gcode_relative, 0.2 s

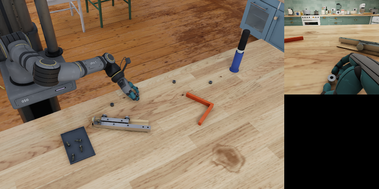R 361 421 0, 30 64 -71, 91 -41 1, 16, tips 14 19 90, 14 59 92, 5 36 62. Base. Camera 1115 5 846, -62 36 -70, 49 87 1

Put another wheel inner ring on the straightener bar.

G91 G1 X0.0 Y0.0 Z0.0 A0.0 B0.0 C0.0 S11.9
M100 (thumb) 0.2 1.0 -0.5
M100 (index) 0.2 -1.0 -0.5
M100 (middle) 0.0 0.0 -1.0
